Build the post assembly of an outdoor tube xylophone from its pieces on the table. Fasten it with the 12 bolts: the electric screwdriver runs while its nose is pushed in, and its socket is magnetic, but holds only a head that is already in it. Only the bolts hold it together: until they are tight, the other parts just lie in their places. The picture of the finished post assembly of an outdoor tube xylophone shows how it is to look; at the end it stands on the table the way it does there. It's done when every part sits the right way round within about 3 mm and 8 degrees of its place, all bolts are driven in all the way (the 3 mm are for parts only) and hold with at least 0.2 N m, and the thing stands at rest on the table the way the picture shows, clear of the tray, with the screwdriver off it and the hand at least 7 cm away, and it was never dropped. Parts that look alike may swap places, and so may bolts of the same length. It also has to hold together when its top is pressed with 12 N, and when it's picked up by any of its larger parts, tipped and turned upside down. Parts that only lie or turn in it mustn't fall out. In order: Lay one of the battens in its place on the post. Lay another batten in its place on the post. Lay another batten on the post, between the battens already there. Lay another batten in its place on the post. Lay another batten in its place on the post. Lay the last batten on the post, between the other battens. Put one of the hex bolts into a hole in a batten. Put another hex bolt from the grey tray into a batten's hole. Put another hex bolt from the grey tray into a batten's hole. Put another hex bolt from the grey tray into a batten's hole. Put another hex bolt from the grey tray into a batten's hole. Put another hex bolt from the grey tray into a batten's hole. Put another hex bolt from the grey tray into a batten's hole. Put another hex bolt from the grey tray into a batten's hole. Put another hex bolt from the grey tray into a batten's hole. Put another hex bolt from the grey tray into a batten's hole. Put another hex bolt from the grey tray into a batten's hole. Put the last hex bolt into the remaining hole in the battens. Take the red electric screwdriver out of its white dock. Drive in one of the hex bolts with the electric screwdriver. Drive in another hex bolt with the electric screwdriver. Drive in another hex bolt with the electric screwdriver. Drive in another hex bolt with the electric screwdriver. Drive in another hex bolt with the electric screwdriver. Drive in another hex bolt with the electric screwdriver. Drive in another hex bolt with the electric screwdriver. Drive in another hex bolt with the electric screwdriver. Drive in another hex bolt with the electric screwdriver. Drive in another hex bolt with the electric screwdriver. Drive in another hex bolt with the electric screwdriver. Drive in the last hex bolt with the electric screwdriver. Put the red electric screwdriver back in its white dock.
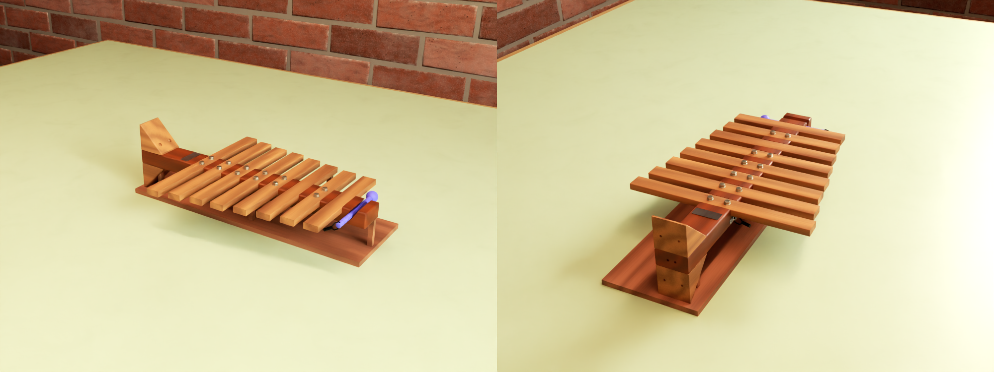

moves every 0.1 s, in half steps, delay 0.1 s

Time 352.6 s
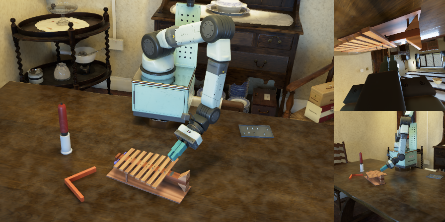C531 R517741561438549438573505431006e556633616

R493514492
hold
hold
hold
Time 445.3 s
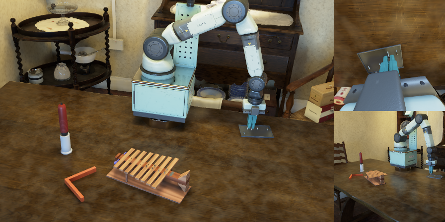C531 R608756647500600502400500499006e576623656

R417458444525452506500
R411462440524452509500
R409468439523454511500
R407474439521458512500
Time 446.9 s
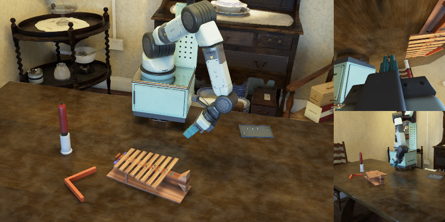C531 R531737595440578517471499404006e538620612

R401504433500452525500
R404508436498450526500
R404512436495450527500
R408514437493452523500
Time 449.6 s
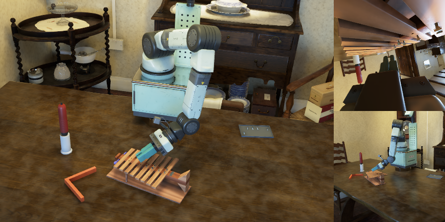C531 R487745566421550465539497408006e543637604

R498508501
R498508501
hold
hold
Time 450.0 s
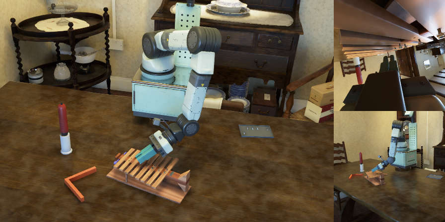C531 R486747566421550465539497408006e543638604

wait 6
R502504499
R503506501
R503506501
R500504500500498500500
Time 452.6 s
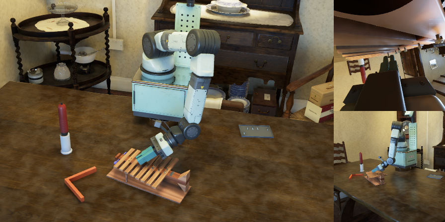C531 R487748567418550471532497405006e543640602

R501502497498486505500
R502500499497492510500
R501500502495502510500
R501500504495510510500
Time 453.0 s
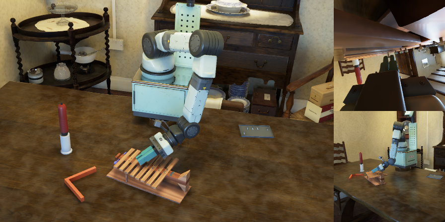C531 R487748566420546463541497409006e546642604

R503498503496506512500
R503498501496498512500
R502498499496496512500
R503502501495498510500
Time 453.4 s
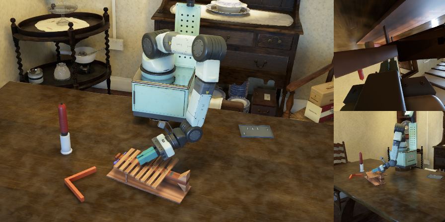C531 R487748566415538464538497408006e549646604

hold
R502502499
R499502498
R500504500
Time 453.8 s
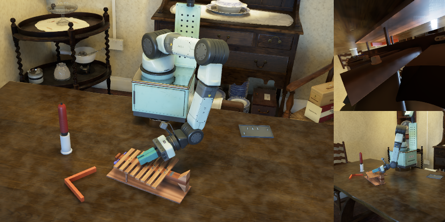C531 R488748567414534462539497408006e551650604

R500504500
hold
R500502500
hold
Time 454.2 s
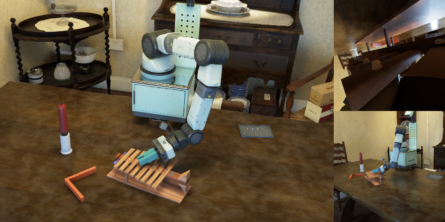C531 R488749567414534462539497408006e551650604

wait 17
R500498500
R500498500500500500514
R500498500500500500506
hold
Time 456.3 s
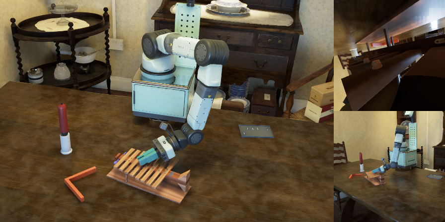C531 R488749567414534462539497408006e551650604

hold
hold
R500496500
R502488499
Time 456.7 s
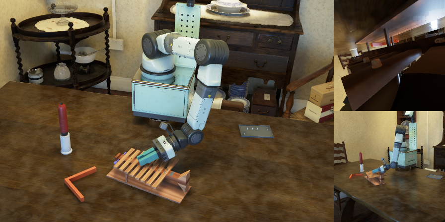C531 R488749567414534462539497408012e551650604

R505476502501500497500
R515470512502500493506
R531466523506500481500
R550468535510502469510
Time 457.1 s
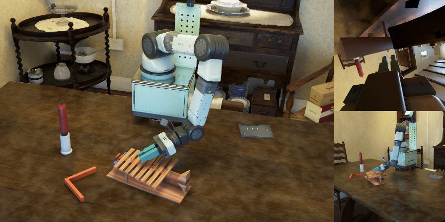C531 R489745568415536462539496408012e551644606

R568474549513506457500
R577484558515510450504
R587486563513512447500
R591490568512516449504
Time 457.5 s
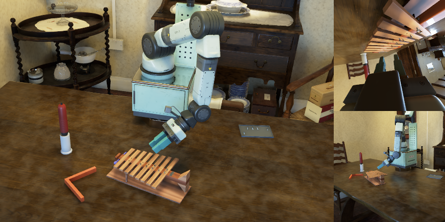C531 R502739577427561469535494406026e544624613

R593496572509520452500
R593500573506526458503
R594502571504528463500
R597504572503530465504
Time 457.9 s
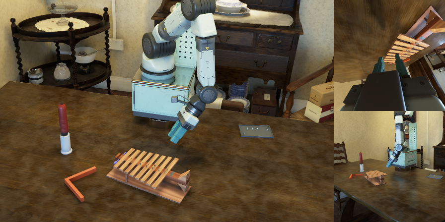C531 R521738591449584481519490402033e537610620

R592504570502532468500
R593506572498534471503
R592510570497538473500
R591512568496540476500
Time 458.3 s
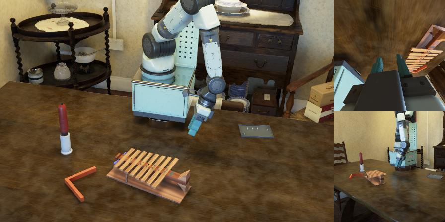C531 R541738606467594491494488401040e537606626

R591514566495544479500
R590516564493546481500
R593518565492550484500
R587520561491550486505
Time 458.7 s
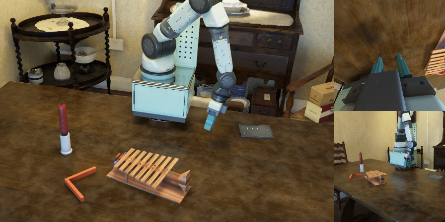C531 R560741621479598495462487409040e546607632

R584522560492554488500
R580524555492556490500
R576526554493560492500
R569526552494560496497
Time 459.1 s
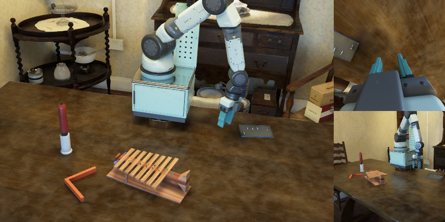C531 R578745633486599495429487431045e559611642

R562526550495560498500
R557526548495558498500
R556530546495556498500
R555534542497550499500
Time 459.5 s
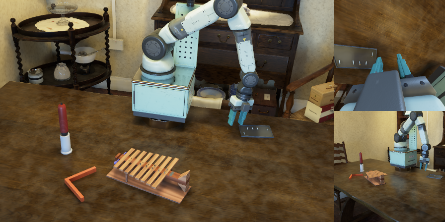C531 R592751644486599497406486469042e570617651

R551538537500538500500
R541538528500524500500
R526530519
R511520509
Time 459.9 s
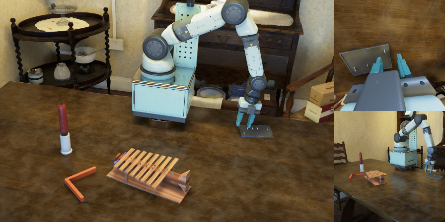C531 R602759652486599500401486497042e578626656

R503510503
hold
hold
hold
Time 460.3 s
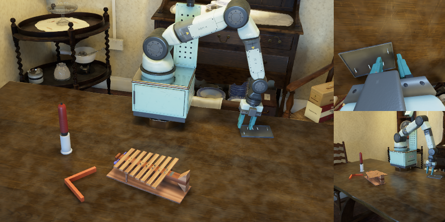C531 R604761653486599500401486498042e580629657

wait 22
R500500500500500500469
R500506500
R500512500
R497514499
R497512499
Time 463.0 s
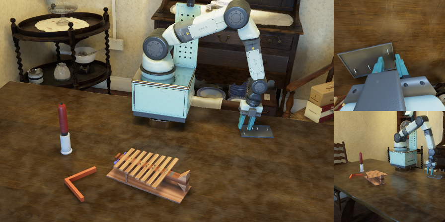C531 R604763653486599500401486498027e580629657

R497508499
hold
hold
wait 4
R500504500
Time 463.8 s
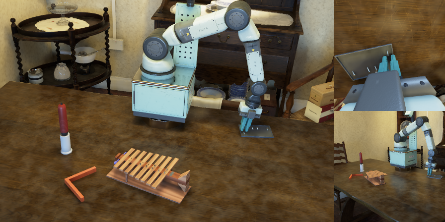C531 R603764653486599500401486498011e581631657

R502508499
R503508501
R503508501
R500508500
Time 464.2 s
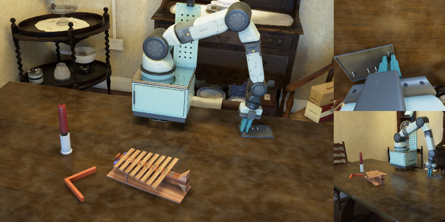C531 R604766653486599500401486498011e581632657

hold
R500504500
R500504500
R500500500
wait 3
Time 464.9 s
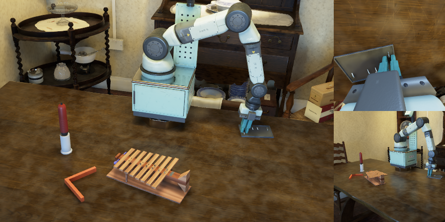C531 R604767653486599500401486498011e582633657

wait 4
R500500500500500500489
hold
R498500501
hold
hold
hold
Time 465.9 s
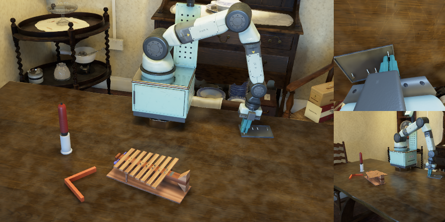C531 R603767653486599500401486498006e582633657

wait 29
R500492500
R497482499502502499500
R486468490508502499500
R472456480515504499500
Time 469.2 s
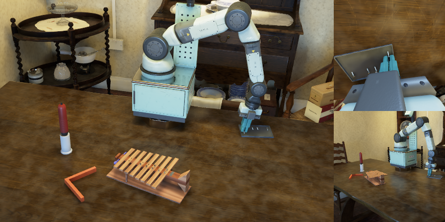C531 R603765653486599501401486499006e581631656

R453450470527508497500
R438448460537512496500
R427452453542516494500
R423456450544518493500
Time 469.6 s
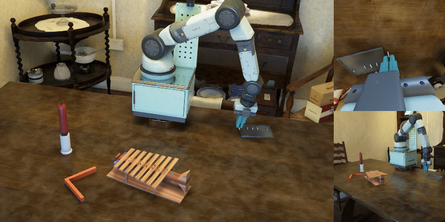C531 R594755647489598518401488501006e568623637

R422464451540522493500
R419468450538524493500
R418472448533526493500
R421474443531528491500
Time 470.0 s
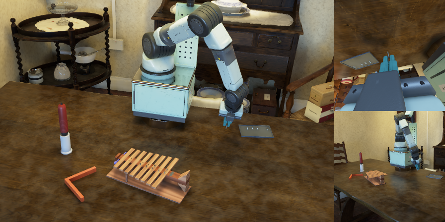C531 R578747636499589546401492514006e541622612

R418476440528532490500
R417480444524532490500
R416482447521534488500
R416482447519538489500
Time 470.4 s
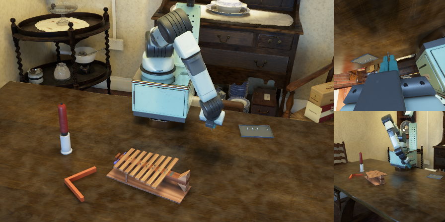C531 R561742624517577561406494534006e513625600

R418486446518540490500e373518495
R417488444517542488500
R415490445514544487500
R413490444512546487500
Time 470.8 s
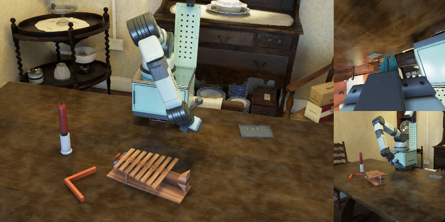C531 R543738613541566563419495558006e486628599

R414492447511550488500
R414496447508554487500
R418498448506556487500
R421496449504558488500
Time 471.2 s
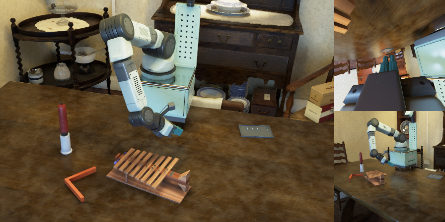C531 R525737601567557547445497583006e463632606

R425496450503558490500
R429498453501560491500
R434502455501560491500
R439504458499560492500
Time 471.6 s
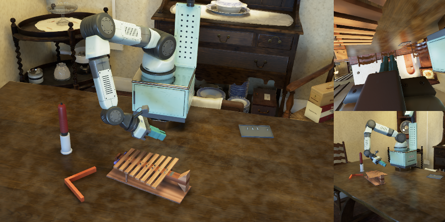C531 R509736591585550516483497599006e444635617

R441504459498560494500e431520575
R442502461499562496500
R445504462499562496500
R448506465497560499500
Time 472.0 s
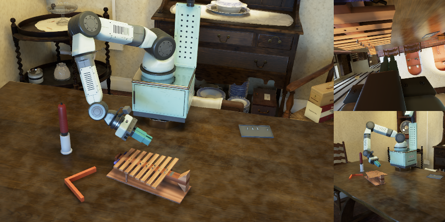C531 R496737582586546477527497596006e430639632

R448512467497558499500
R448518467499554498500
R452522470499540498500
R460522476500526500500
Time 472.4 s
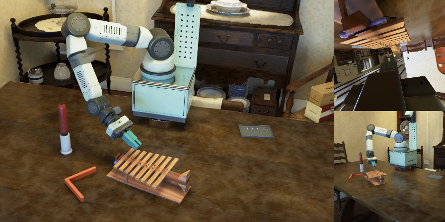C531 R485739575570544444564497577006e417649650

R473520484500514500500
R486516490
R494510496
R499504498
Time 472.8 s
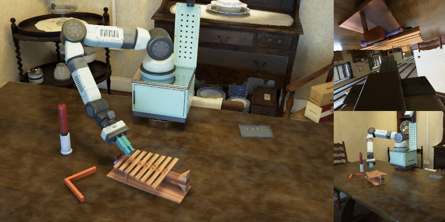C531 R479743571563544436573497569006e414657656

hold
hold
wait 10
R500502500
R500504500
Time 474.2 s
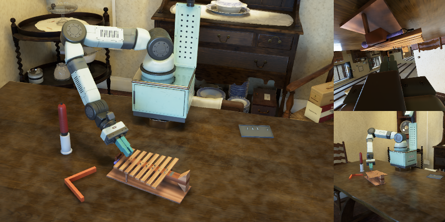C531 R479744571563544436572497569006e414657655

R500508500
R501510502
R501510502
R500510500
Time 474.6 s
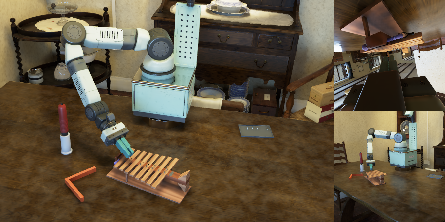C531 R479745571563544436572497569006e414659655

R500508500
hold
hold
hold
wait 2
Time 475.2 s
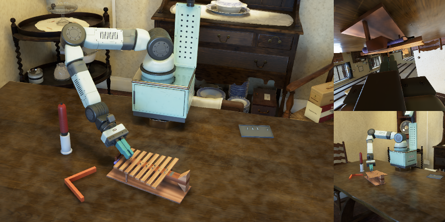C531 R479747571563544436572497569006e414660655

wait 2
R500502500
R502506499
R502506499
R500504500
R501504502500496500500
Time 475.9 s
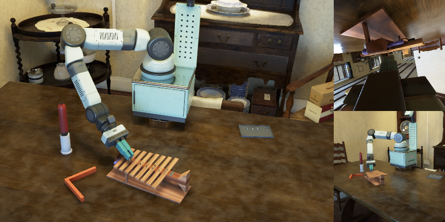C531 R480748571563544436572497569006e414661655

R503504501500490500500
R503504501501488502500
R503502501501490502500
hold
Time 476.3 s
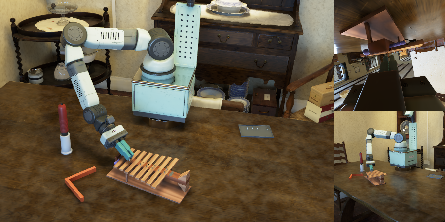C531 R480748571566544440568498573006e415658651

R501500502500502500500
R500500500500508500500
R497502499500512500500
R497502497500514500500
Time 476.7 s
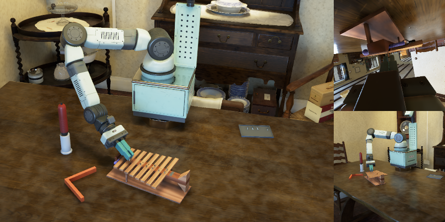C531 R480748571565545438570498571006e415658651

R497502497500514500500
R497502499500514500500
R499502498500510500500
hold
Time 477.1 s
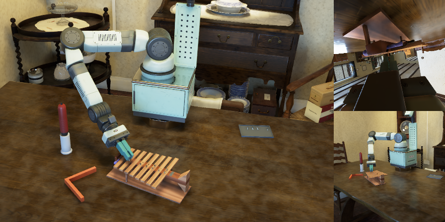C531 R479748571558545432577498564006e412668661

R502504499500498500500
R502502499500494500500
R504502501500488500500
R504502501499486496500
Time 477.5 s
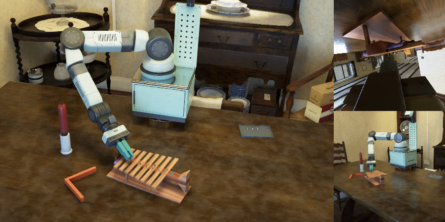C531 R479748571560544433575498566006e412668661

R503502501494488494500
R501500502490496491500
R498498501490506489500
R498498501489508487500
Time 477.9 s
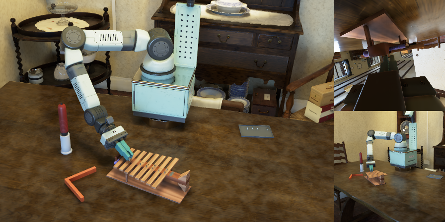C531 R479748571565538434572498570006e413663655

R499498503487502488500
R499498504488496489500
R499498503488496489500
R499500503490498491500
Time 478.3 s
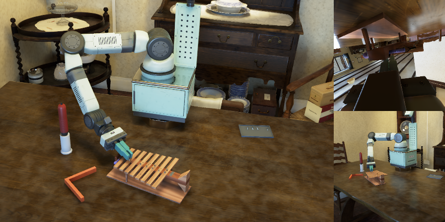C531 R479748572567527431572497569006e412670659

R498502501
R500504500
R500504500
R500504500
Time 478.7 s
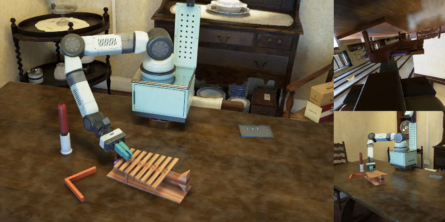C531 R479748572568522430572497570006e412673659

R500504500
hold
hold
hold
hold
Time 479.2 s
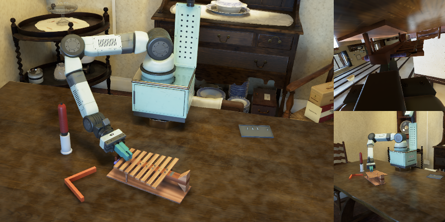C531 R478749572568522430572497570006e412674658

hold
Re506480475
hold
hold
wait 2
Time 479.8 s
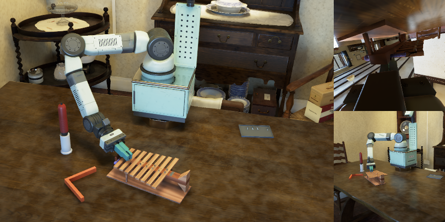C531 R479749572568522430572497570006e413671655

hold
hold
hold
hold
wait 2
